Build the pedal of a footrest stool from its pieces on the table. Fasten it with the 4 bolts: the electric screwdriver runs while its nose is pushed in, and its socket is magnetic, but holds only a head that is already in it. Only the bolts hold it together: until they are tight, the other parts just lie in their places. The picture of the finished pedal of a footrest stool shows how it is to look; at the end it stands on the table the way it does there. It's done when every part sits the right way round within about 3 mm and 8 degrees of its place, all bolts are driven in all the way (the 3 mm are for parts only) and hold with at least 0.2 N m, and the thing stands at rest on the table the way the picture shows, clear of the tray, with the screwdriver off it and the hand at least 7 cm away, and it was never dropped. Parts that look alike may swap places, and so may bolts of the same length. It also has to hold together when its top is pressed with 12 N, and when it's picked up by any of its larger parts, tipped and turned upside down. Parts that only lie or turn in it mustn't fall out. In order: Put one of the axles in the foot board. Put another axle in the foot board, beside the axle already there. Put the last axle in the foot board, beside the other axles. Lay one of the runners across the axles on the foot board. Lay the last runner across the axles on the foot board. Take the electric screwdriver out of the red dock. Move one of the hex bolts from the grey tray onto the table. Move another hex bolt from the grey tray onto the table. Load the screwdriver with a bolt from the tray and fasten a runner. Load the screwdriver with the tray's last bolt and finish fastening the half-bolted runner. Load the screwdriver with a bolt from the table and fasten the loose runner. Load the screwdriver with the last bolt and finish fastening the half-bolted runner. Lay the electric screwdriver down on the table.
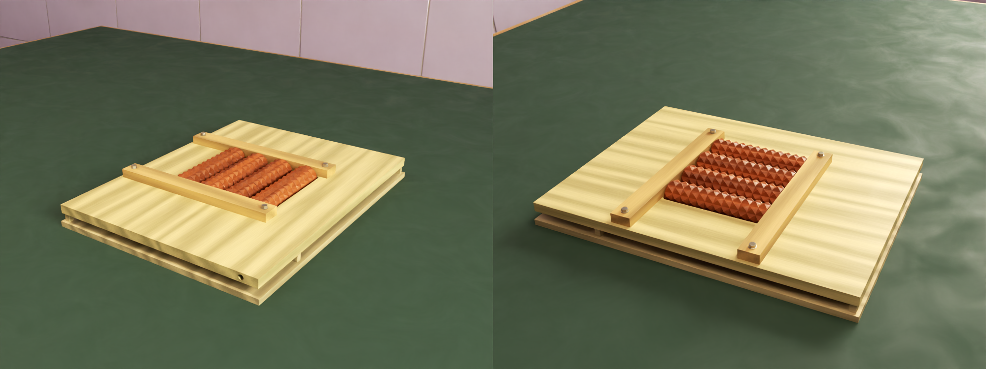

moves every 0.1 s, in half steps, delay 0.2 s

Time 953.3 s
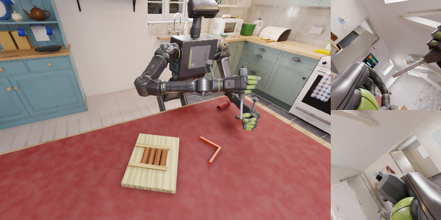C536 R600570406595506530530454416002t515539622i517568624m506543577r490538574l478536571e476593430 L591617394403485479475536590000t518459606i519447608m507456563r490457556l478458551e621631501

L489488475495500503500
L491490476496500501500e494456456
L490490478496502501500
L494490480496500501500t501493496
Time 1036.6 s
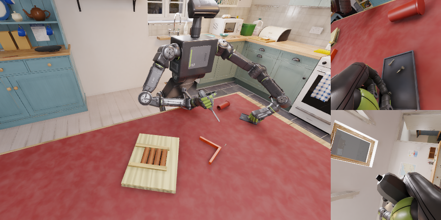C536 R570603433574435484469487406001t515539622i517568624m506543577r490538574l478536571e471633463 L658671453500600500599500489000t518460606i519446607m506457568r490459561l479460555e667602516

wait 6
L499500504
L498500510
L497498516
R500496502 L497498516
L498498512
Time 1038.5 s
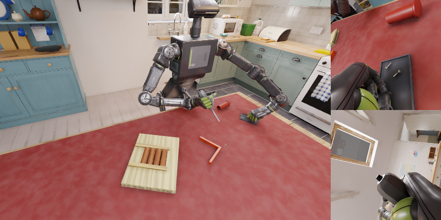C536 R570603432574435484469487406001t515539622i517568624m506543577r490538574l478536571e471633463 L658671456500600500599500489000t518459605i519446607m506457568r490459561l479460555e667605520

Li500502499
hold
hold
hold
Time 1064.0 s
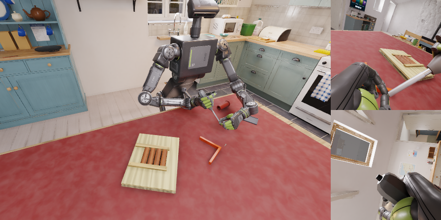C536 R570603433574435484469488406000t516540622i517568624m506543577r490538574l478536571e471633463 L583648424416550519529514595000t516459606i519446607m507457569r490459562l479461556e638631512

hold
Li501504498
hold
hold
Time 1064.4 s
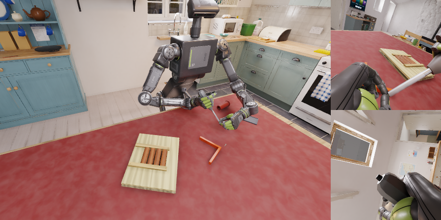C536 R570603432574435484469488406000t516540622i517568624m506543577r490538574l478536571e471633463 L583648423416550519529514595000t516459606i519446607m507457570r490459562l479461556e638631512

hold
Lt504496499i501504497
Lt504495498i501505496m500500499
Li501506496r500500499l500499499
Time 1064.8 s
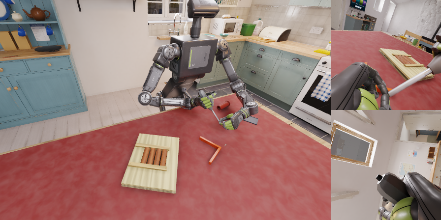C536 R570603432574435484469488406000t516540622i517568624m506543577r490538574l478536571e471633463 L583648423416550519529514595000t516459606i519446608m507457570r490459562l479461556e638631512

Lt504494497
Li501507495m500500499
Lt504493497i501508495r500499499l500500499
Lt504492496m500500498
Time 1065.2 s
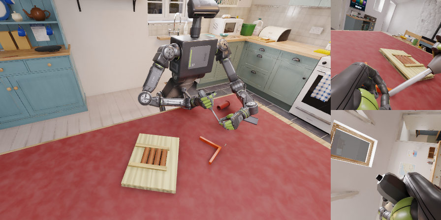C536 R570603432574435484469488406000t516540622i517568624m506543577r490538574l478536571e471633463 L583648423416550519529514595000t516459606i519446608m507457569r490459561l479460555e638631512

Lt504494497i501507495r500499499
Lt503497498i501504497
Lm500500501r500501501l501500501
Lm500500502
hold
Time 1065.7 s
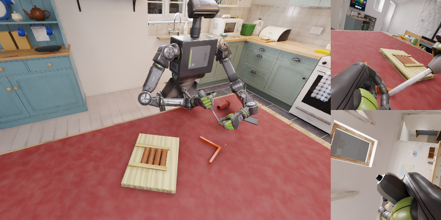C536 R570603432574435484469488406000t516540622i517568624m506543577r490538574l478536571e471633463 L583648423416550519529514595000t516459606i519446608m507456567r490458560l478460555e638631512

Lt504496498i501505497
Lt504495498
Li501506496m500500499
Lt503494497i501507496r500499499l500500499
Lt504493497
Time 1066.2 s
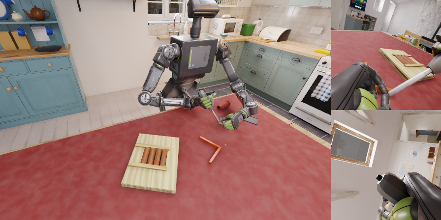C536 R570602432574435484469488406000t516540622i517568624m506543577r490538574l478536571e471633463 L583648423416550519529514595000t517459606i519446608m507457569r490459561l479460555e638631512

Lt504493496i502508495
Lt504492496m500499499r499500499
Li502509494l500500499
Lm500500499r500500499
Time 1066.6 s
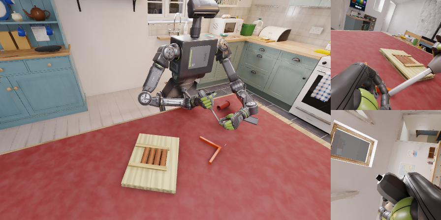C536 R570602432574435484469488406000t516540622i517568624m506543577r490538574l478536571e471633463 L583648423416550519529514595000t517459606i519446608m507457568r490458561l479460555e638631512

Lt502496498i499505496
Lt502497498i499504497m500500501r500500501l500500501
Lm500500502l500500502
Lr500500502
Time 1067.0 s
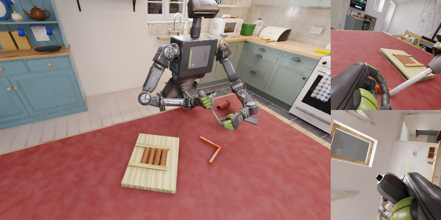C536 R570602433574435484469488406000t516540622i517568624m506543577r490538574l478536571e471633463 L583648423416550519529514595000t517458606i520446608m507456567r490459560l479460554e638631512

Lt503496498i501505497
hold
Lt503495498i501506497
Lt503494497i501506496r500500499l500500499
Li501507495m500500499
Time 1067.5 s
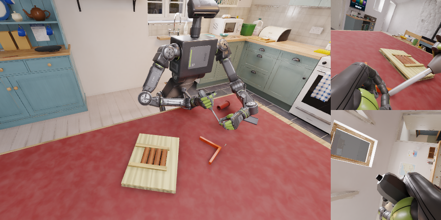C536 R570602432574435484469488406000t516540622i517568624m506543577r490538574l478536571e471633463 L583648423416550519529514595000t517459606i519446608m507456569r490459562l478460556e638631512

Lt504493496
Lt504492496i502508495r500500499
Li502509494m500500499l501500499
Lt504491496r500500499
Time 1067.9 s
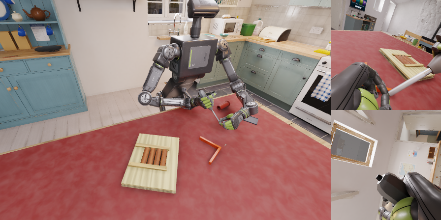C536 R570602432574435484469488406000t516540622i517568624m506543577r490538574l478536571e471633463 L583648423416550519529514595000t517459606i519446608m507456568r490459561l478460555e638631512

Lt503492496m500500499
Lt502496498i499506496
Lt502497498i499504497m499500501r500500501l500500501
hold
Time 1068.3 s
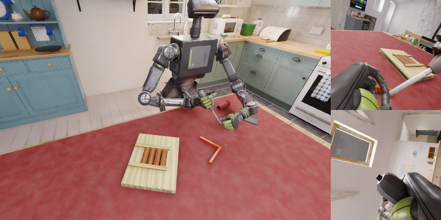C536 R570602433574435484469488406000t516540622i517568624m506543577r490538574l478536571e471633463 L583648423416550519529514595000t518458606i521446608m507456567r490459560l479460554e638631512

Lm500500502r500500502l500500502
Lm500500502
Li501505496
Lt503496498i501506496
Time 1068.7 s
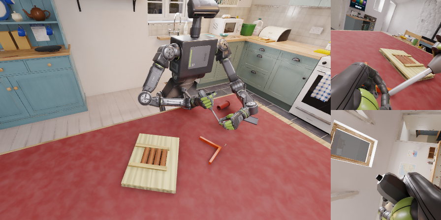C536 R570602432574435484469488406000t516540622i517568624m506543577r490538574l478536571e471633463 L583648423416550519529514595000t517458606i519446608m506456569r490459561l479460556e638631512

Lt503495498m500500499r500500499l500500499
Li501507496
Lt503494497
Li501507495m500500499
hold
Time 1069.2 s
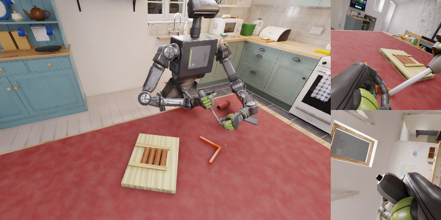C536 R570602432574435484469488406000t516540622i517568624m506543577r490538574l478536571e471633463 L583648423416550519529514595000t517458606i519446608m506456569r490459561l479460555e638631512

Li502508495r500500499
Ll500500499
Lt504493496i502508494m500500499
hold
